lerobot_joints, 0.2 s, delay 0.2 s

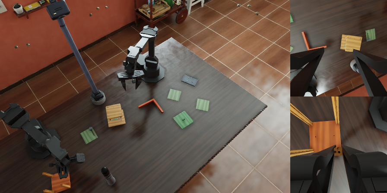R joints 15 1 109 -12 85 130, 355 -434 130, -19 -26 -95, -92 39 8, 11. L joints 58 -1 78 1 89 36, 267 129 300, 12 -22 -97, -39 -91 16, 60. Camera 941 -272 1317, -46 34 -82, 63 77 -3
{"right_j1.pos": 14.8, "right_j2.pos": 1.0, "right_j3.pos": 109.3, "right_j4.pos": -11.7, "right_j5.pos": 84.8, "right_j6.pos": 129.7, "right_grip.pos": 16, "left_j1.pos": 58.2, "left_j2.pos": -0.7, "left_j3.pos": 77.5, "left_j4.pos": 1.0, "left_j5.pos": 88.6, "left_j6.pos": 36.0, "left_grip.pos": 91}

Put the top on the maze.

{"right_j1.pos": 19.6, "right_j2.pos": -1.1, "right_j3.pos": 109.6, "right_j4.pos": -10.8, "right_j5.pos": 82.9, "right_j6.pos": 118.3, "right_grip.pos": 10, "left_j1.pos": 61.7, "left_j2.pos": -12.2, "left_j3.pos": 89.5, "left_j4.pos": 0.8, "left_j5.pos": 79.0, "left_j6.pos": 26.4, "left_grip.pos": 83}
